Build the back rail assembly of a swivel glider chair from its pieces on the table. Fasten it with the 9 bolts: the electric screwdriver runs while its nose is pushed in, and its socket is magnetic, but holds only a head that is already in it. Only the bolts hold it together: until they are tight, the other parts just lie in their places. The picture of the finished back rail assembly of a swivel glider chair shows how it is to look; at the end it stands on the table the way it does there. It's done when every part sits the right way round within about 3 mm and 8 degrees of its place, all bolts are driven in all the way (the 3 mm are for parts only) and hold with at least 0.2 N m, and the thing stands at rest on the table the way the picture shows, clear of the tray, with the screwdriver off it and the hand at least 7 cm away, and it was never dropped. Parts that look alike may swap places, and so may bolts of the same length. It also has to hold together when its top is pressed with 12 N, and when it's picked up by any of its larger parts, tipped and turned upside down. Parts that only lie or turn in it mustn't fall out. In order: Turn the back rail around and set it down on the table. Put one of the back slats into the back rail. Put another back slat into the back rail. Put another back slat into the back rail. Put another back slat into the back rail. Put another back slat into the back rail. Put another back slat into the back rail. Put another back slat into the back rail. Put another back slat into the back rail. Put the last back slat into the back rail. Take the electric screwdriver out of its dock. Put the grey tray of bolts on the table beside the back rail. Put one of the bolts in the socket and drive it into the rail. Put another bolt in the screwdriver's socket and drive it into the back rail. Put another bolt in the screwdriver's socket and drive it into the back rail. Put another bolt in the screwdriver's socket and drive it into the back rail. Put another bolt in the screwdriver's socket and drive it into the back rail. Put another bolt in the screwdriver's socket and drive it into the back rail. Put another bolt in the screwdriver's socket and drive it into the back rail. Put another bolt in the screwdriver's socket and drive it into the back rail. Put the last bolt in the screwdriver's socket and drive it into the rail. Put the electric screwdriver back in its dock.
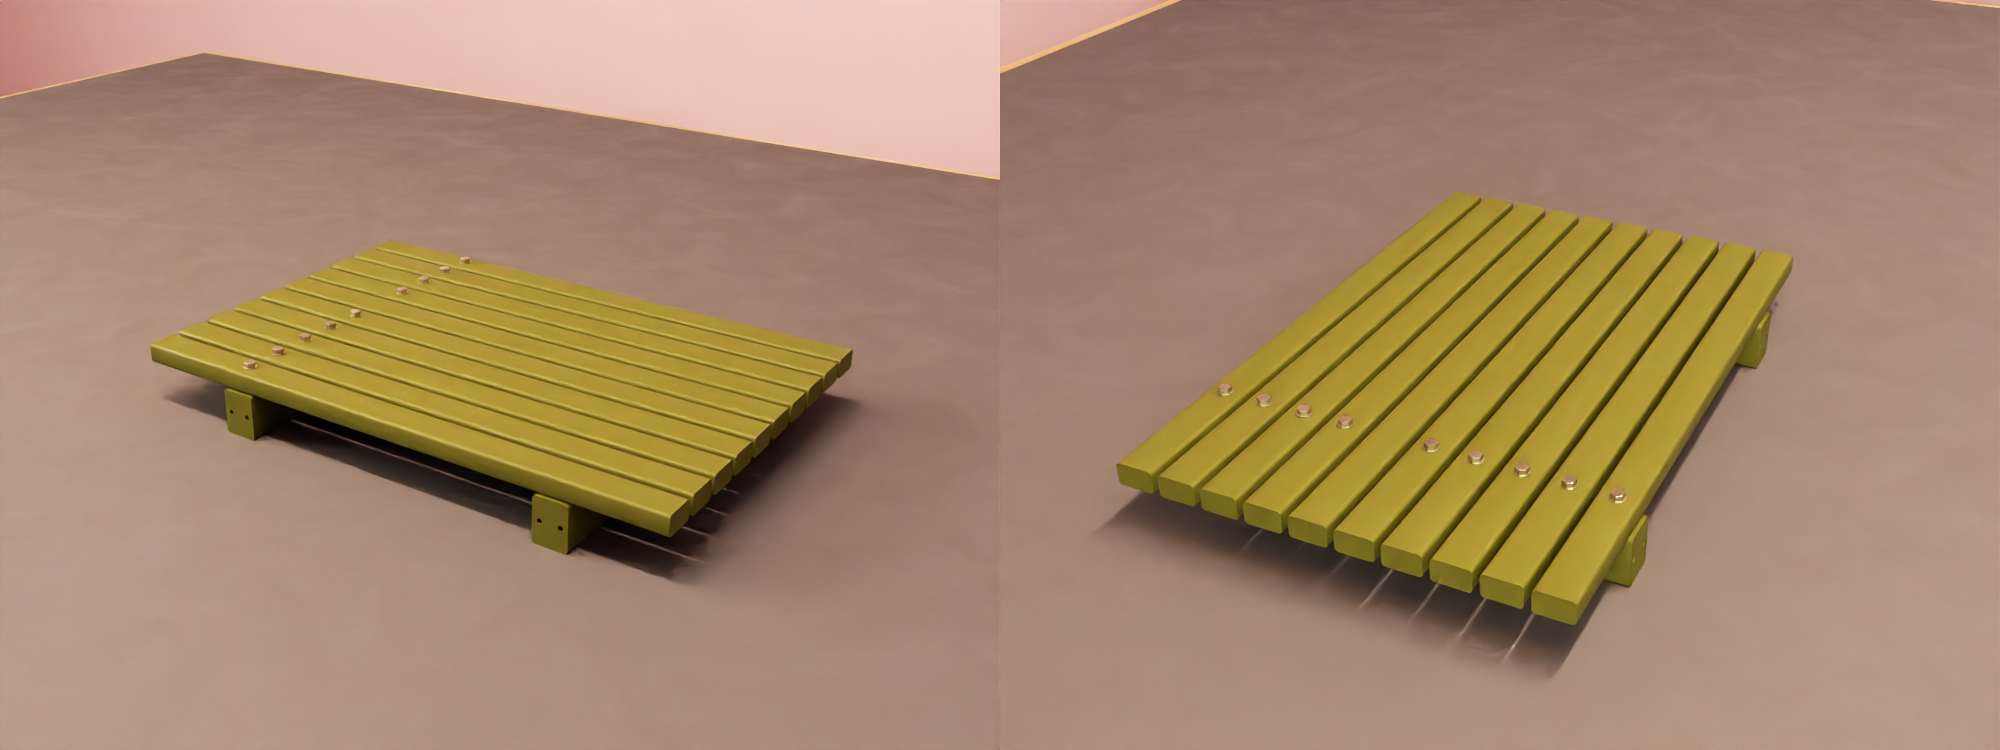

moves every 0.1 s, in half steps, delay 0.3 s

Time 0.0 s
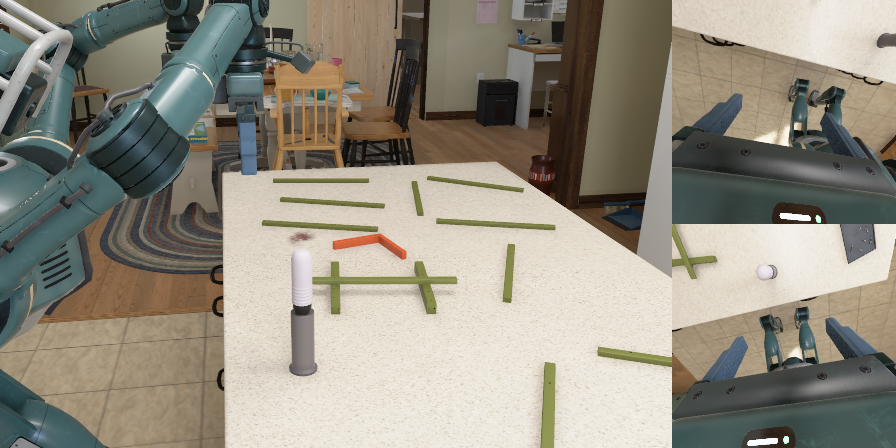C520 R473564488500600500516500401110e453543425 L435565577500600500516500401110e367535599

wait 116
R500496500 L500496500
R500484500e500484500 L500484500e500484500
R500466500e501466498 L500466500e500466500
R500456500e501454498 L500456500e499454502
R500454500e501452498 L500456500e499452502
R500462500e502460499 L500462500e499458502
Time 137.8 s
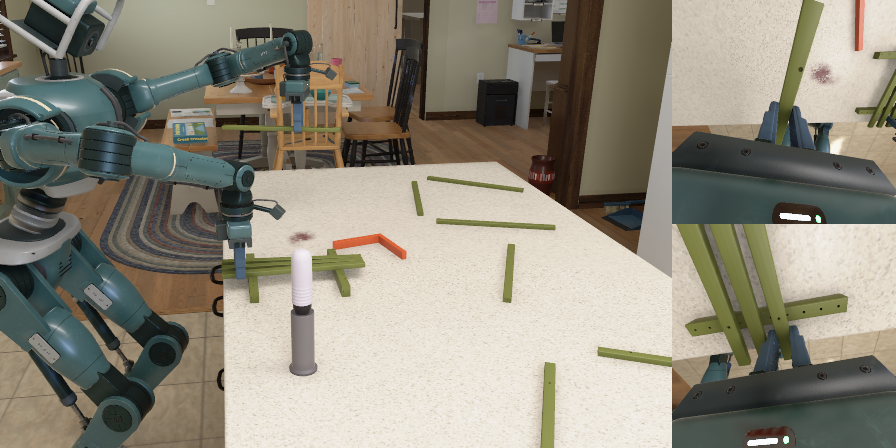C520 R454650580500600500522500402017e410569525 L480594686500600500490500400017e425561731

hold
R500500500500500500515
R500500500499500502504
R500494500
R499482502
R502456501500500500515
R502422501
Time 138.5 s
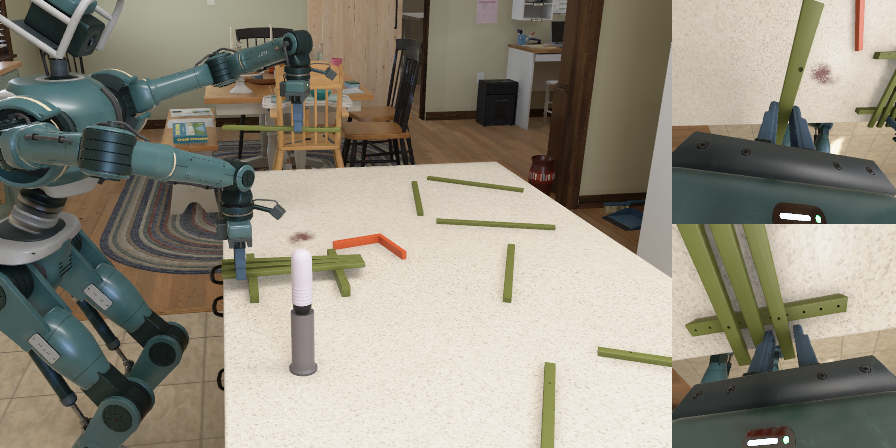C520 R454650579499600499521500402030e410569525 L480594686500600500490500400017e425561731

R500402500
R498398499
R498420499e488462499
R500460500500500500500
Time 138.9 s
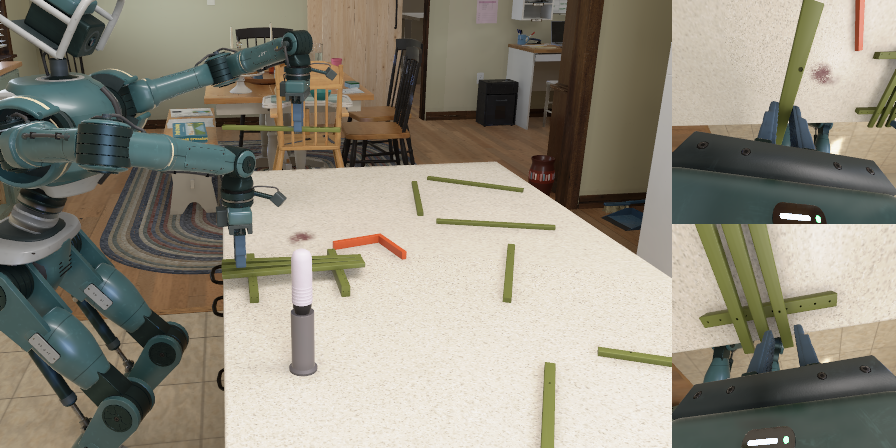C520 R454640580499600500522500402033e409565524 L480594686500600500490500400017e425561731

hold
hold
hold
hold
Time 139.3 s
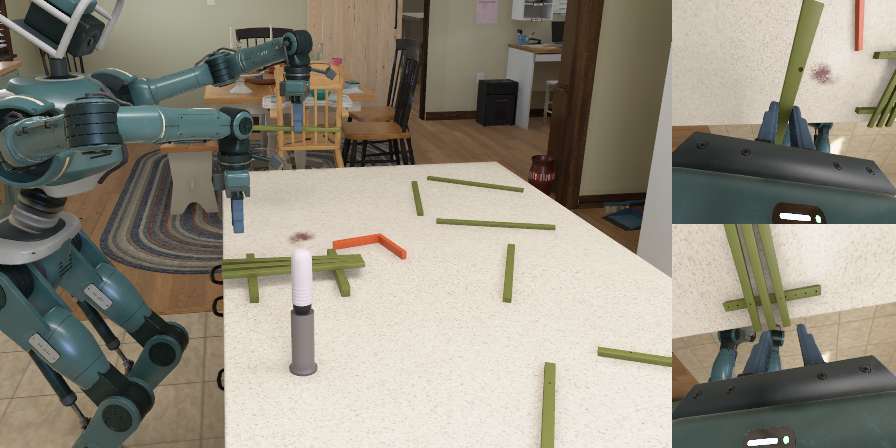C520 R454623580499600500522500402036e406558523 L480594686500600500490500400017e425561731

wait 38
R499492510506504500500 L501500496494498500500
R500482525515508500500 L501498490483494502500
R498466545527516499500 L501498482469488506500
R497448565542524499500 L503498474454482509500
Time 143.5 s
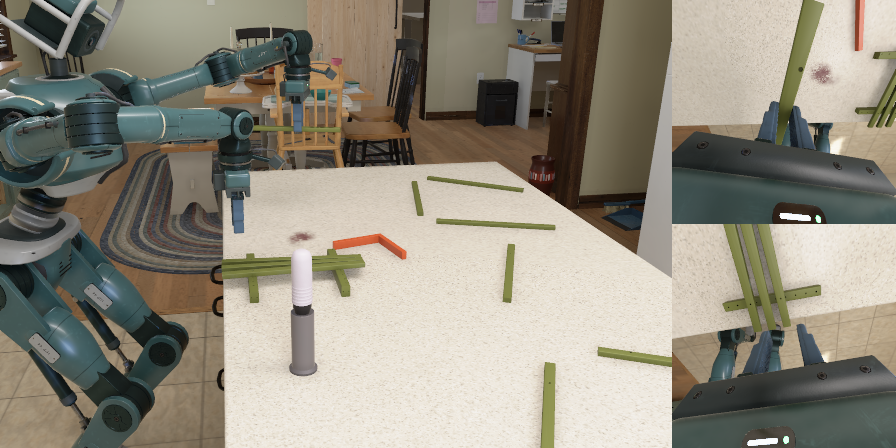C520 R454623580499600500521500402036e406558524 L480594685500600500490500400017e425561731

R496434580551528501500 L504494468443478512500
R495426590554530506500e489504489 L505492466440478515500
R494426592556530508500 L505490464440478517500
R493428591557528511500 L507490465439480519500
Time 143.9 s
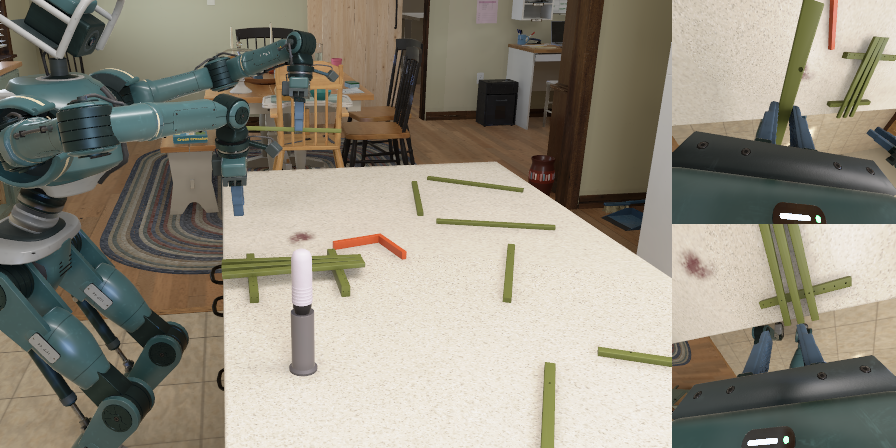C520 R454614592501597525507525403036e405558521 L481594681497596472502472404017e424565734

R494428587559526513500 L507488467438482523500
R496426586560524516500e503518497 L506488469440484525500e488542513
R496424586559522520500 L506484469440486525500
R496426584558520522500 L506482470440488525500
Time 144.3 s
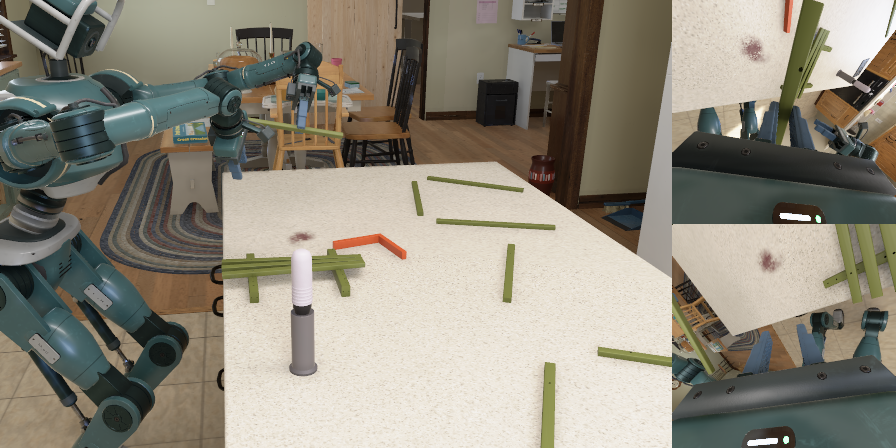C520 R452598612505578562484562423036e403561519 L482591673492572431523434428017e421574739

R496426584560516522500 L507484473441492528500
R495422583560512524500 L506486477445494527500
R495424581556510523500 L503488482457496522500
R496428580552506522500 L501490488469498515500
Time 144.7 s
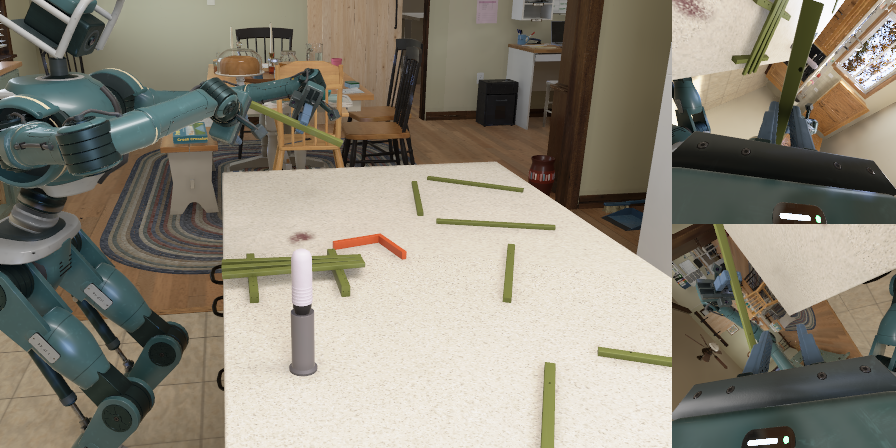C520 R451581631508545589462584461036e405565520 L484588666490531406544416468017e419584741

R498446570539504517500 L502494494483500508500
R501468558526502511500
R499484541514500504500
R501496529 L498500499500500500500
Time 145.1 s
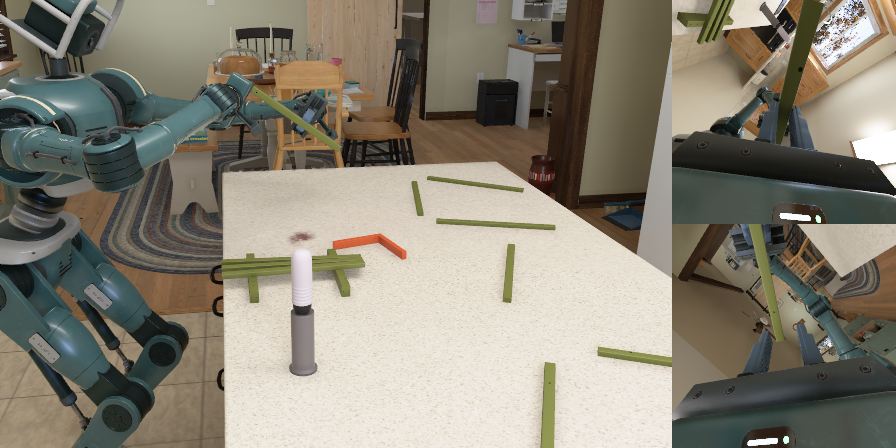C520 R450565649509508599446584498036e412574526 L485585663490501400557418494017e418594739

R500500515
L500500500
hold
hold
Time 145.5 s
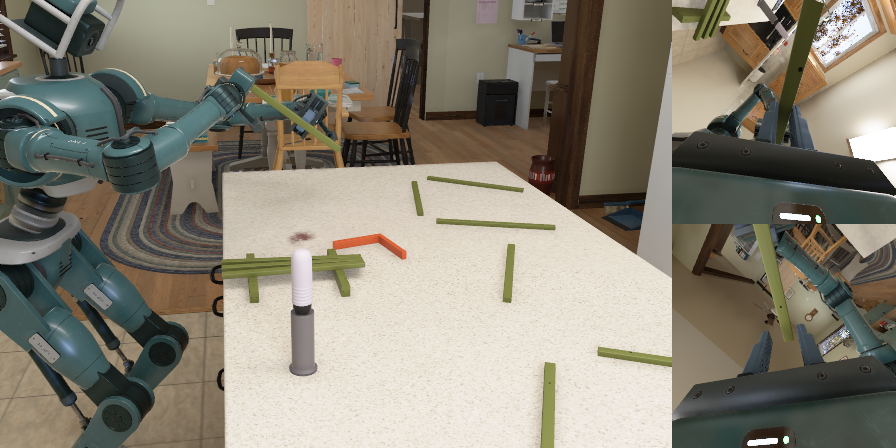C520 R450562657509500600443582506036e417577534 L485585663490500400557418494017e418595739

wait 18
R501500504
R503500513
R505500522
R504502532499502502500
R505502536
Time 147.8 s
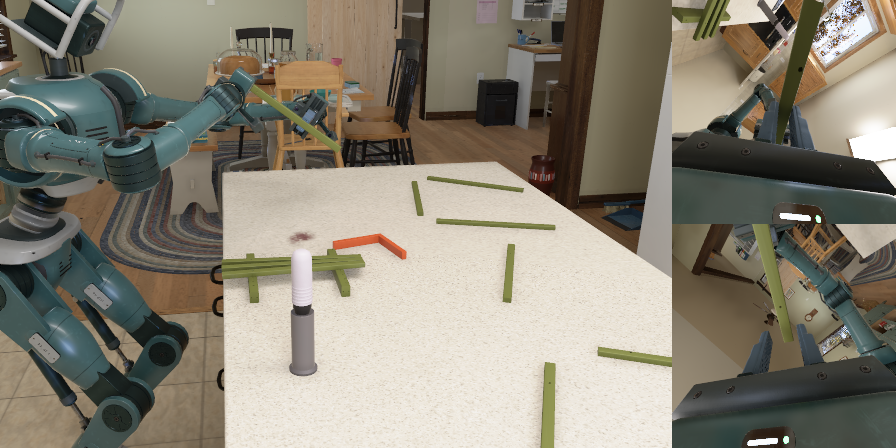C520 R450562657509500600443582506036e417577534 L485585663490500400557418494017e418595739

R503500536500500500500
R503500528
R503500519
R503500511
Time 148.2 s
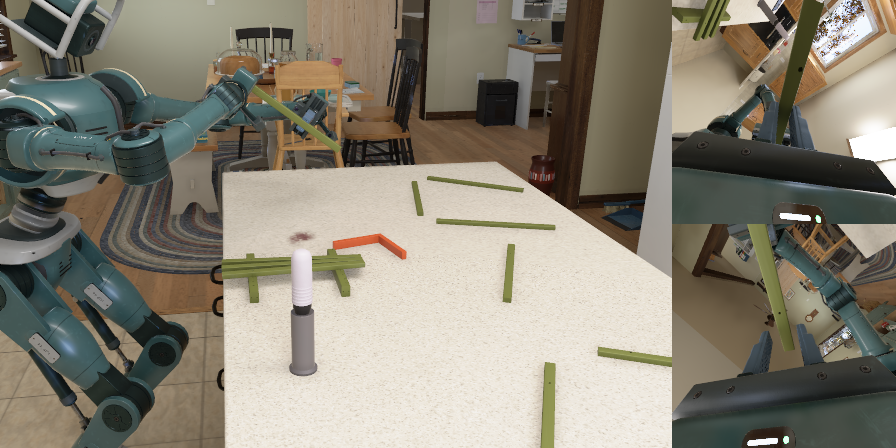C520 R451562664510500599443582506036e420575539 L485585663490500400557418494017e418595739

hold
hold
R498500499500500500464
hold
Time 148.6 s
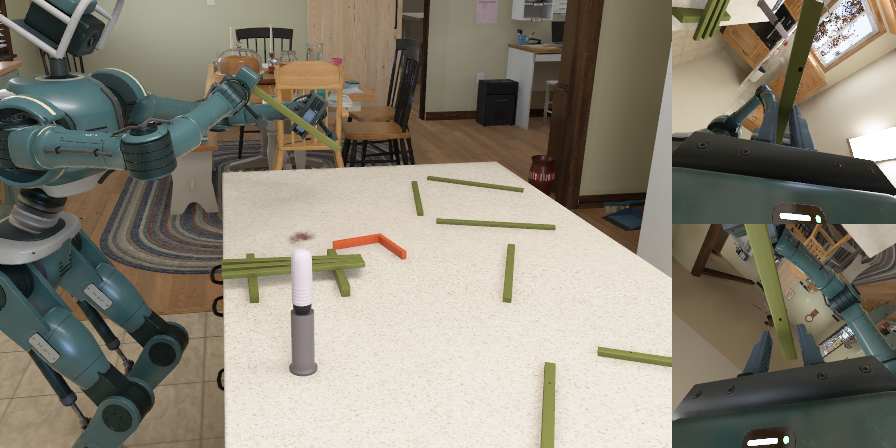C520 R452562669510500600443582506036e422574544 L485585663490500400557418494017e418595739

R500500500
hold
hold
hold
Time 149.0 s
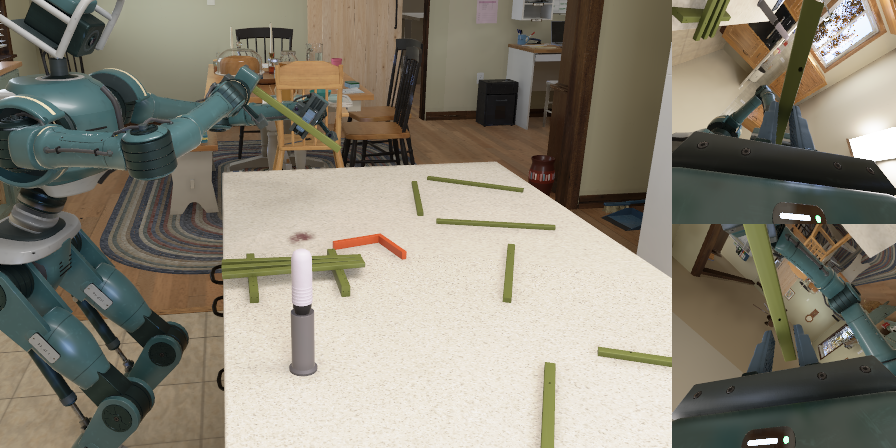C520 R452562669510500600443582506024e422574544 L485585663490500400557418494017e418595739

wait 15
L500500500500500500519
hold
hold
hold
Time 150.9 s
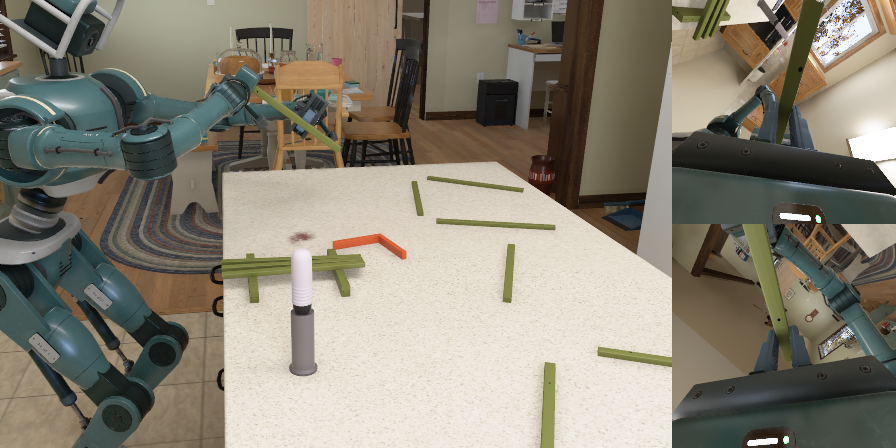C520 R452562669510500600443582506017e422574544 L485585663490500400557418494017e418595739

R499500498 L499500502
R497500489 L501500511
R496502476498500499500 L501500521501500498500
R497510458494500498500e481496464 L500502531505500497500
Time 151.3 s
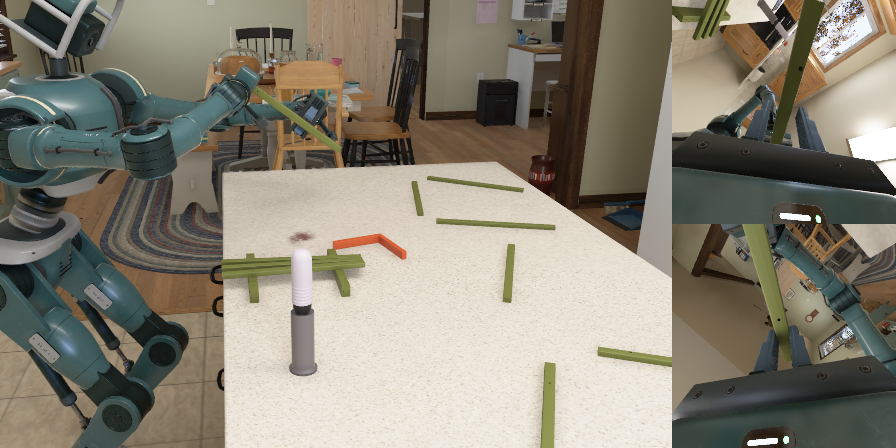C520 R452562669510500600443582506017e422574544 L485585663490500400557418494036e418595739

R497522441487498494500 L497504536512500493500e489480518
R500540430476498488500 L487506534524500486500
R501556424466496481500 L474508526537500479500
R504574422458494481500 L468518520546502473500
